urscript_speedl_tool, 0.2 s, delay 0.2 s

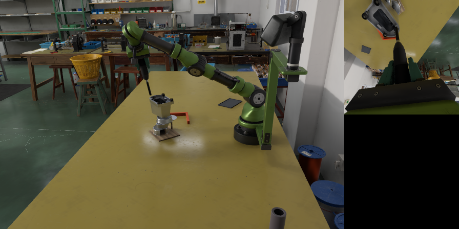R -147 289 1274, 10 80 59, -99 15 -5, 37. Camera 648, -1 39 92, 100 4 0

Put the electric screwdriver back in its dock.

speedl(in_tool([0.045, -0.056, 0.069, -0.88, -0.26, 0.04]), a=5)
rq_move(255)
